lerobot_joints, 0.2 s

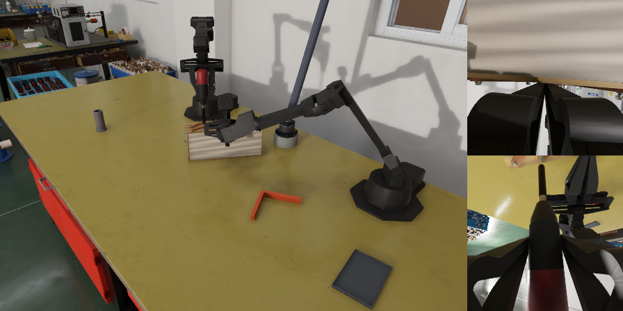R joints 52 -10 104 1 39 -1, 341 -110 282, 46 59 -66, -79 61 0, 36. L joints 50 40 74 77 72 -109, 271 -75 135, -58 -75 -31, 79 -61 -1, 0. Camera 1002 781 664, -58 -64 -50, -74 67 1
{"right_j1.pos": 51.8, "right_j2.pos": -10.5, "right_j3.pos": 103.6, "right_j4.pos": 0.7, "right_j5.pos": 38.5, "right_j6.pos": -0.7, "right_grip.pos": 54, "left_j1.pos": 50.0, "left_j2.pos": 39.9, "left_j3.pos": 73.9, "left_j4.pos": 77.3, "left_j5.pos": 72.1, "left_j6.pos": -109.4, "left_grip.pos": 0}

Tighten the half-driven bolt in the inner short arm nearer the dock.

{"right_j1.pos": 51.8, "right_j2.pos": -10.5, "right_j3.pos": 103.6, "right_j4.pos": 0.5, "right_j5.pos": 38.5, "right_j6.pos": -0.4, "right_grip.pos": 39, "left_j1.pos": 50.0, "left_j2.pos": 39.9, "left_j3.pos": 73.9, "left_j4.pos": 77.3, "left_j5.pos": 72.1, "left_j6.pos": -109.4, "left_grip.pos": 0}
